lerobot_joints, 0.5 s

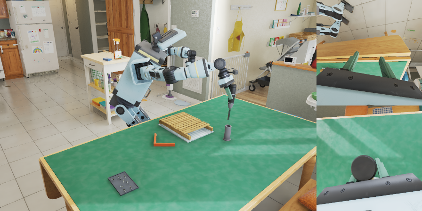R joints 129 53 -80 51 -109 82 -154, 662 -597 297, 40 -24 -88, -51 -86 0, 36. L joints 130 75 -97 119 -74 75 155, 439 304 182, 7 -33 -94, 93 37 -6, 59. Torso joints 378. Base. Camera 384 -2042 804, -11 92 -37, 99 12 0
{"right_j1.pos": 129.0, "right_j2.pos": 53.3, "right_j3.pos": -80.1, "right_j4.pos": 50.7, "right_j5.pos": -109.4, "right_j6.pos": 82.5, "right_j7.pos": -153.6, "right_grip.pos": 33, "left_j1.pos": 130.3, "left_j2.pos": 74.8, "left_j3.pos": -97.5, "left_j4.pos": 119.1, "left_j5.pos": -74.4, "left_j6.pos": 75.3, "left_j7.pos": 155.2, "left_grip.pos": 54, "t1.pos": 378.2, "forward.pos": 0.0, "left.pos": 0.0, "turn_left.pos": 0.0}

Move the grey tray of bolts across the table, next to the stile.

{"right_j1.pos": 129.4, "right_j2.pos": 53.2, "right_j3.pos": -80.0, "right_j4.pos": 50.7, "right_j5.pos": -109.6, "right_j6.pos": 82.8, "right_j7.pos": -153.7, "right_grip.pos": 24, "left_j1.pos": 130.3, "left_j2.pos": 74.8, "left_j3.pos": -97.5, "left_j4.pos": 119.2, "left_j5.pos": -74.4, "left_j6.pos": 75.3, "left_j7.pos": 155.2, "left_grip.pos": 54, "t1.pos": 378.3, "forward.pos": 0.0, "left.pos": -0.5, "turn_left.pos": -0.1}
